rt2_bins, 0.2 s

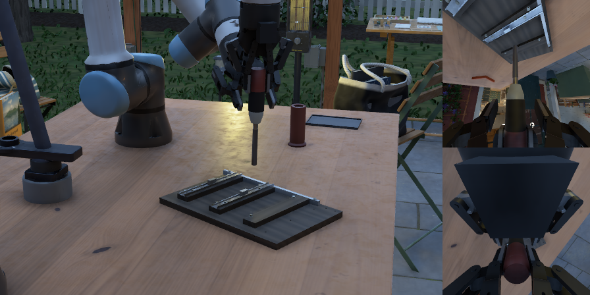R 431 56 1022, -3 4 -100, 87 49 0, 31. L 423 71 978, 41 -70 -58, 86 50 0, 60. Camera 687 -1263 1324, -23 92 -31, 97 24 0

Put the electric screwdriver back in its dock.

0 128 128 128 128 128 128 225 130 125 125 128 128 128 76
